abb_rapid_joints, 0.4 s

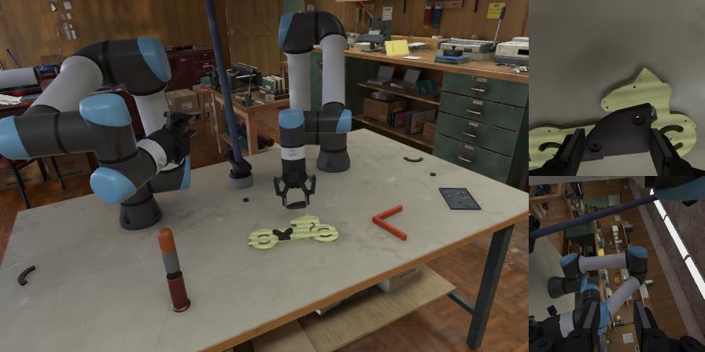R joints -17 18 82 5 62 -84, 420 -269 1177, -70 71 8, 16 5 99, 34. L joints 34 8 125 140 91 5, 382 48 850, 12 -4 -99, 48 88 2, 60. Camera 1285 -443 1445, -83 35 -44, 42 90 -7
T_ROB_R: MoveAbsJ [-16.8,18.5,81.6,4.8,61.6,-83.9], vmax, fine, tool0;
T_ROB_R: g_MoveTo 34.0;
T_ROB_L: MoveAbsJ [34.0,7.9,125.3,140.5,91.5,5.0], vmax, fine, tool0;
T_ROB_L: g_MoveTo 60.4;

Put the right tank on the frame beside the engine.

T_ROB_R: MoveAbsJ [-30.2,9.6,84.5,13.0,70.8,-74.3], vmax, fine, tool0;
T_ROB_R: g_MoveTo 35.3;
T_ROB_L: MoveAbsJ [32.1,14.0,124.9,140.1,89.4,6.7], vmax, fine, tool0;
T_ROB_L: g_MoveTo 51.0;
